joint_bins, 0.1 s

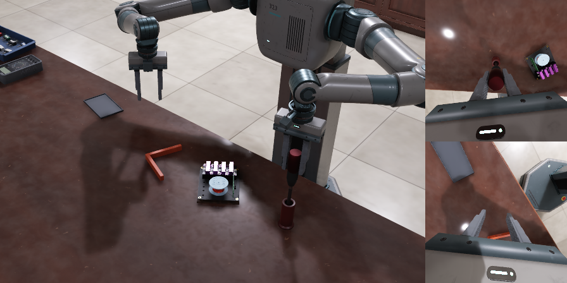R joints 61 54 -55 122 -99 108 18, 505 -300 139, 0 0 -100, -70 72 0, 60. L joints 98 55 -92 102 -84 94 59, 598 351 221, 0 0 -100, 21 -98 0, 37. Torso joints 662. Base. Camera 1709 943 1217, -63 -50 -60, -63 77 2

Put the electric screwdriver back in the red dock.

128 128 128 128 128 128 128 120 124 129 127 129 125 124 128 55 128 128 128 128
